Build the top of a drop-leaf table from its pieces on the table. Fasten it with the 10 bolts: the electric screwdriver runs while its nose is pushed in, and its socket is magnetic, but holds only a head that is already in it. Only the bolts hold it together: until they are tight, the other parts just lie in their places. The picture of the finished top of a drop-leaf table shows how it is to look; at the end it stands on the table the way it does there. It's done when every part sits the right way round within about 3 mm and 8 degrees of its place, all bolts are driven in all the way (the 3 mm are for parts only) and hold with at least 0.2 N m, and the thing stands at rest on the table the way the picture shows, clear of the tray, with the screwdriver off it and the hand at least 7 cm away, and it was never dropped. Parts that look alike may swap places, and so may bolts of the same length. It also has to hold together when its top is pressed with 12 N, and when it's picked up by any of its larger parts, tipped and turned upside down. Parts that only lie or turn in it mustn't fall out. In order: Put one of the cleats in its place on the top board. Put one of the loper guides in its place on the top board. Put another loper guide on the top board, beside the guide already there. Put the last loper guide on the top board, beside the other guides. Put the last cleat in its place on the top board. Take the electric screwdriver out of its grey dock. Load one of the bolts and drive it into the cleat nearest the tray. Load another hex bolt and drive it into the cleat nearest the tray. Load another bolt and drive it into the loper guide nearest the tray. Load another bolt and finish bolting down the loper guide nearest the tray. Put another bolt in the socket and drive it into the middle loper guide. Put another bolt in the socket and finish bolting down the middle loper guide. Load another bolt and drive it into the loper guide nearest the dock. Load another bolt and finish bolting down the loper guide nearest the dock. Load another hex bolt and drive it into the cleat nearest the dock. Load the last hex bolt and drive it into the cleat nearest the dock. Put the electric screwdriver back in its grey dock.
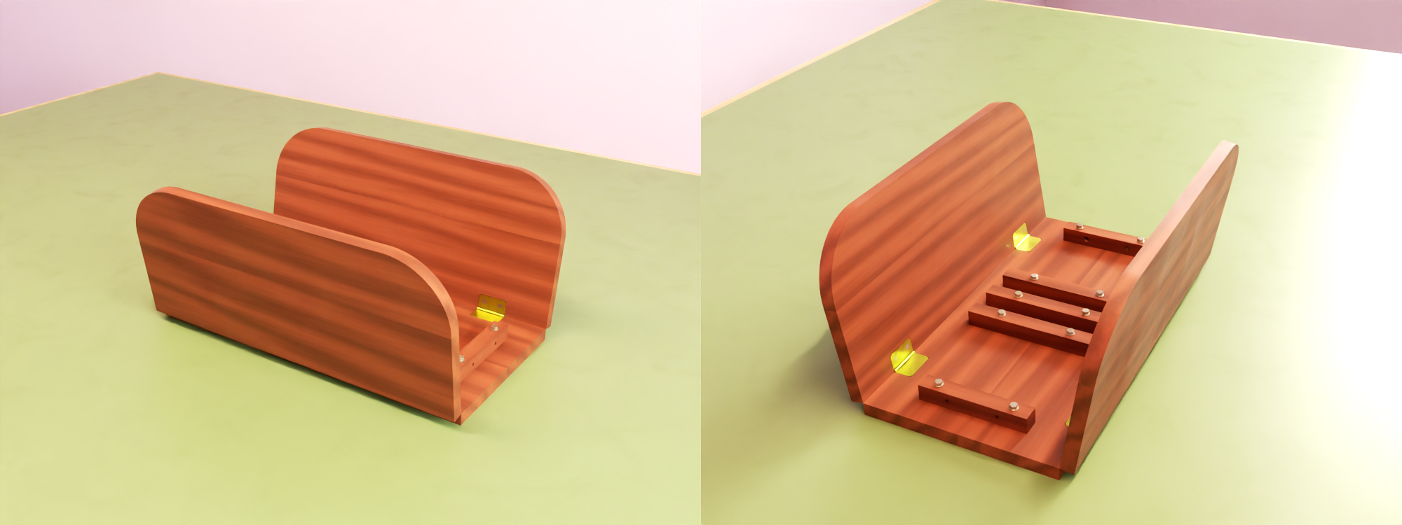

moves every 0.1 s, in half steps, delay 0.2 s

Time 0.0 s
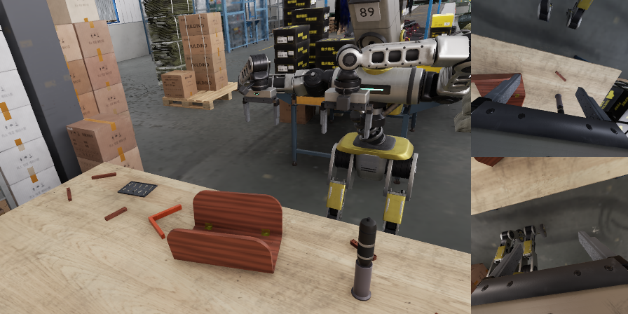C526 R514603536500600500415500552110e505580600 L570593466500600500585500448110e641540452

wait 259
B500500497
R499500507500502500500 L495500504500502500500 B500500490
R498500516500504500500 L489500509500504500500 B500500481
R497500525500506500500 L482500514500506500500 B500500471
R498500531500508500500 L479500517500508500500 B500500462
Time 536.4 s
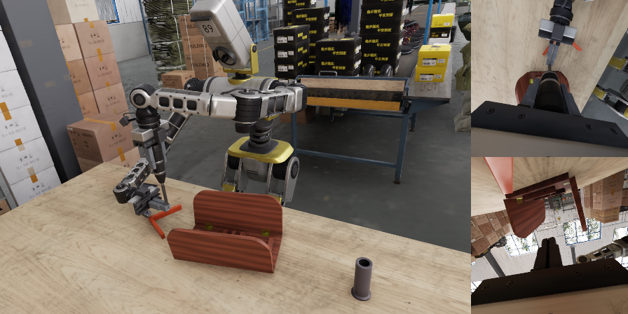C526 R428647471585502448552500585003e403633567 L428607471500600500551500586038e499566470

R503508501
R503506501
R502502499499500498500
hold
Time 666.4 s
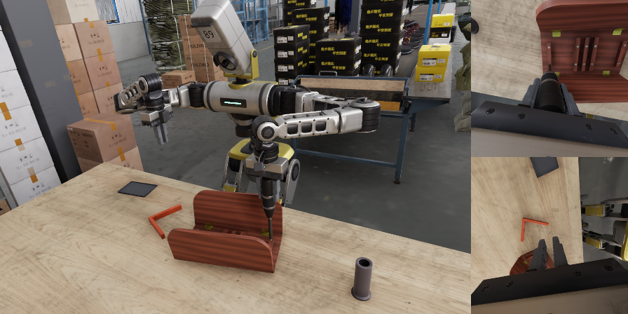C526 R422607517500600500551500586014e378580568 L511631447499600498414500551037e582579464

hold
hold
hold
hold
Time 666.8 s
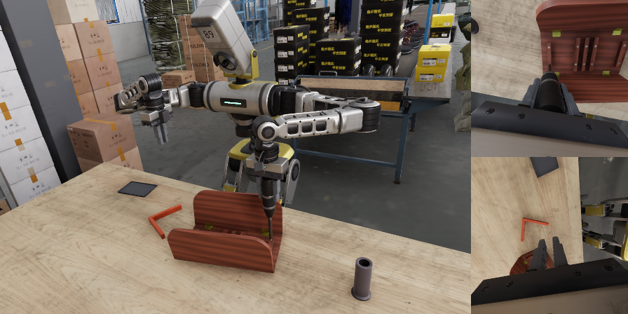C526 R422607517500600500551500586014e378580568 L511631447499600498414500551037e582579464

L501510502
hold
hold
hold
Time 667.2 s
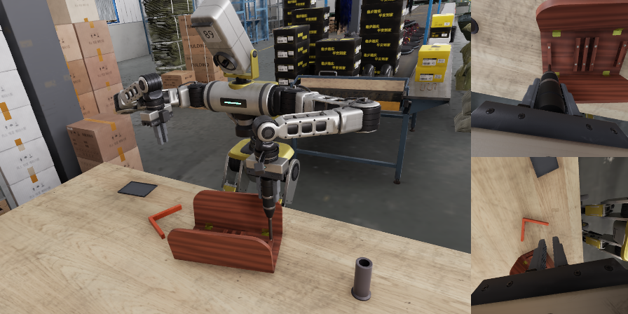C526 R422607517500600500551500586014e378580568 L511631447499600499414500551037e582579464

L503510503
hold
hold
hold
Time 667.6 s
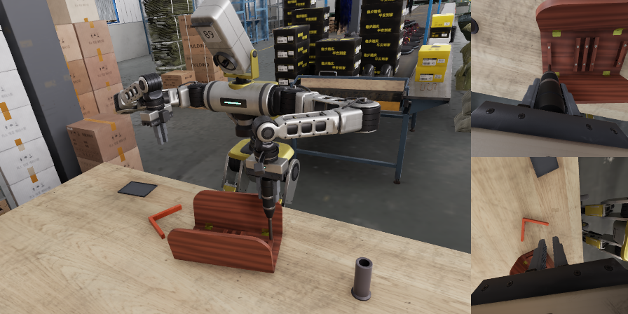C526 R422607517500600500551500586014e378580568 L511631447499600498414500551037e582579464

hold
L501510502
hold
hold
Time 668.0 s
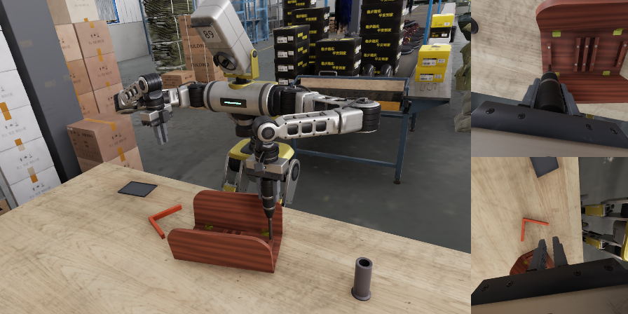C526 R422607517500600500551500586014e378580568 L511631447499600498414500551037e582579464

L503510503
hold
hold
hold
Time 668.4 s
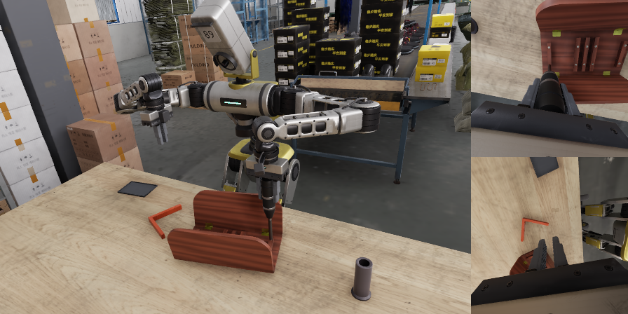C526 R422607517500600500551500586014e378580568 L511632447499600498414500551037e582579464

L503510501
hold
hold
L502510504
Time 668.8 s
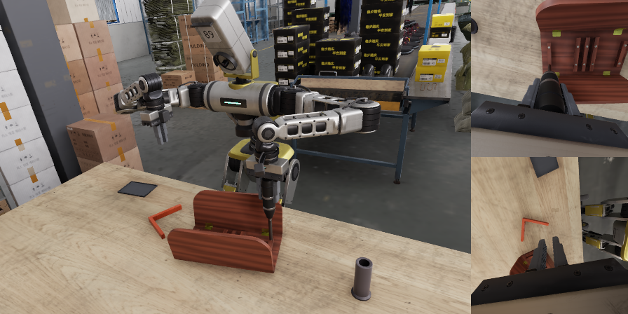C526 R422607517500600500551500586014e378580568 L511632447499600499414500551037e582580464

hold
hold
L503510501
hold
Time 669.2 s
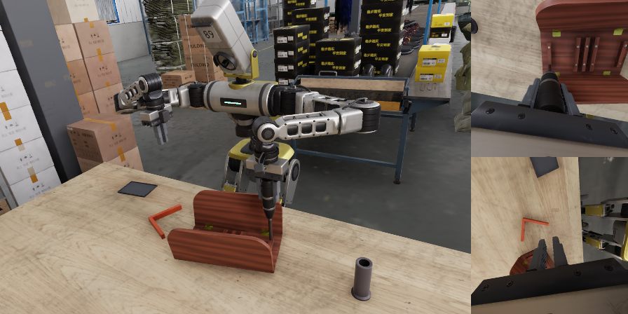C526 R422607517500600500551500586014e378580568 L511632447499600498414500551037e582580464

hold
hold
L502510504
hold
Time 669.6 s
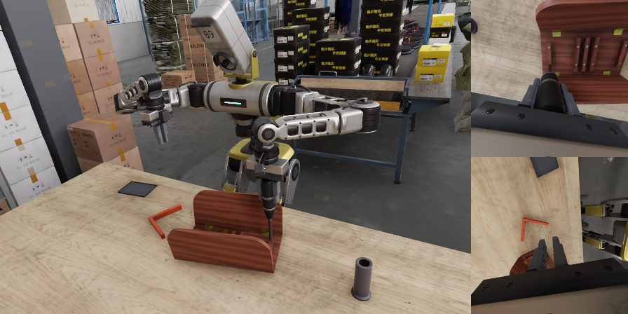C526 R422607517500600500551500586014e378580568 L511632447499600499414500551037e582580464

hold
L503510501
hold
hold
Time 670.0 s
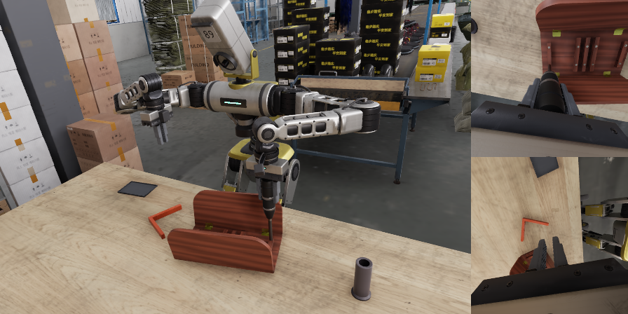C526 R422607517500600500551500586014e378580568 L511632447499600498414500551037e582580464

hold
L502510504
hold
hold
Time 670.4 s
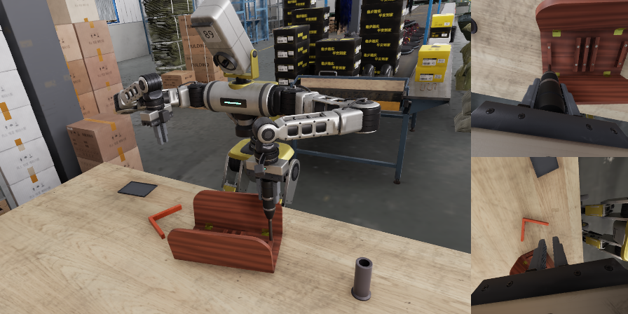C526 R422607517500600500551500586014e378580568 L511632447499600498414500551037e582580464

L503510501
hold
hold
hold
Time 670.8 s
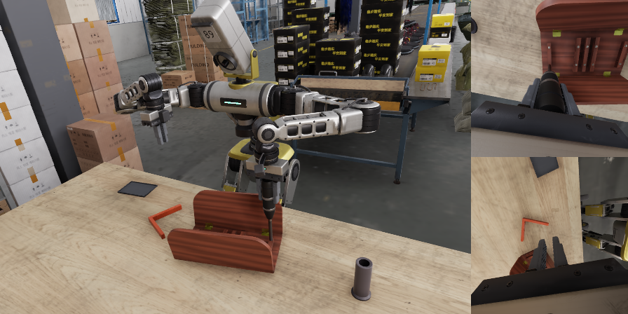C526 R422607517500600500551500586014e378580568 L511632447499600498414500551037e582580464

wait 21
L502512504
hold
hold
hold
L503510501
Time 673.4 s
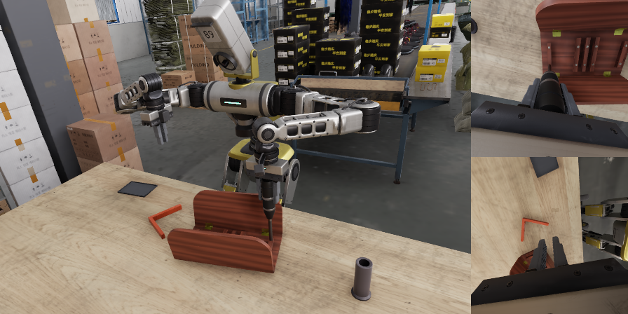C526 R422607517500600500551500586014e378580568 L511632447499600498414500551037e582580464

hold
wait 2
L502512504
hold
hold
